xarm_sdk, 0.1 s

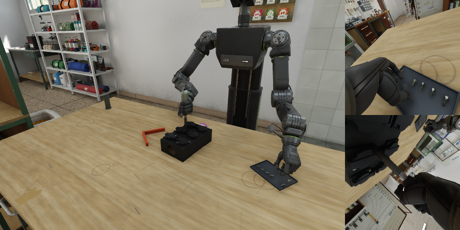R 633 -81 185, 96 -25 -10, 24 96 -16, 0, tips 30 53 86, 16 29 61, 4 26 63, -7 22 60, -17 23 59. L 607 370 26, 19 -29 -94, -84 -55 0, 6, tips 14 -26 91, 15 -52 92, 6 -37 62, -8 -34 55, -18 -33 50. Base. Camera 1338 426 577, -72 -55 -42, -59 81 -5
right.set_servo_cartesian([633.0, -80.6, 185.3, -123.0, 79.2, -137.3])
right.set_gripper_position(0)
right.move_thumb(30.0, 53.1, 86.1)
right.move_index(16.4, 29.3, 60.8)
right.move_middle(4.4, 26.2, 62.7)
right.move_ring(-7.1, 22.1, 59.6)
right.move_little(-17.4, 22.8, 58.6)
left.set_servo_cartesian([607.1, 370.1, 25.6, 180.0, -20.1, -56.9])
left.set_gripper_position(60)
left.move_thumb(14.2, -26.1, 90.6)
left.move_index(15.0, -52.4, 91.6)
left.move_middle(5.7, -36.5, 61.9)
left.move_ring(-8.4, -34.0, 55.3)
left.move_little(-18.2, -32.7, 50.2)
base.move(0.0, 0.0, 0.0)

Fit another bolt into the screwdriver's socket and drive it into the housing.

right.set_servo_cartesian([633.0, -80.4, 185.2, -124.0, 79.3, -138.4])
right.move_thumb(28.8, 55.2, 85.3)
right.move_index(16.4, 36.3, 44.8)
right.move_middle(5.1, 38.2, 46.7)
right.move_ring(-8.9, 36.8, 44.0)
right.move_little(-18.2, 34.8, 36.6)
left.set_servo_cartesian([609.0, 366.4, 21.6, 179.9, -20.1, -56.8])
left.move_thumb(14.3, -26.5, 90.6)
left.move_middle(5.7, -36.5, 62.0)
left.move_ring(-8.4, -34.0, 55.4)
left.move_little(-18.1, -32.7, 50.3)
base.move(0.0, 0.1, 0.0)
